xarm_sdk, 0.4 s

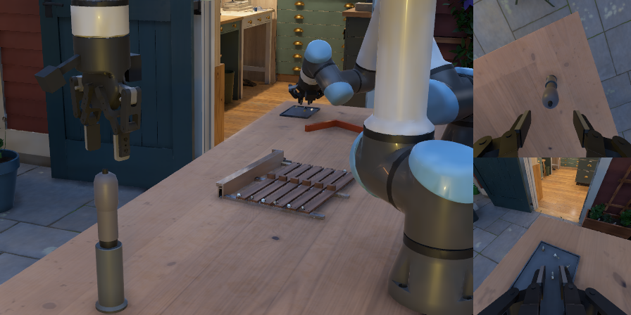R 590 -689 50, 30 -68 -67, -92 -40 0, 20. L 511 643 256, 0 0 -100, 92 -39 0, 63. Camera 13 1418 513, 35 -89 -29, -93 -37 1
right.set_servo_cartesian([589.9, -688.5, 50.2, -179.7, -48.3, -66.5])
right.set_gripper_position(203)
left.set_servo_cartesian([511.2, 642.5, 255.7, -179.7, 0.0, 66.9])
left.set_gripper_position(623)

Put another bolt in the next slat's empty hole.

right.set_servo_cartesian([589.8, -688.6, 47.2, -179.6, -48.5, -66.5])
left.set_servo_cartesian([511.2, 642.6, 255.6, -179.7, 0.0, 67.0])
